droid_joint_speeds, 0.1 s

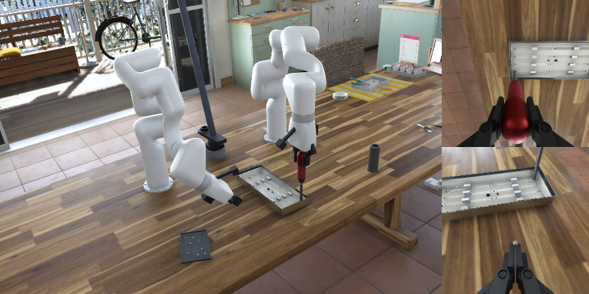R joints -14 6 19 149 82 40 -143, 433 -189 60, 18 68 -71, 97 -26 0, 2. L joints 17 23 17 91 -6 67 -59, 554 28 206, -1 -1 -100, -100 7 1, 35. Camera 1476 -857 920, -76 46 -46, 55 83 -8

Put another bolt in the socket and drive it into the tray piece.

[0.00, 0.00, 0.00, 0.00, 0.00, 0.00, 0.00, 1.00, 0.00, 0.00, 0.00, 0.00, 0.00, 0.00, 0.00, 1.00]
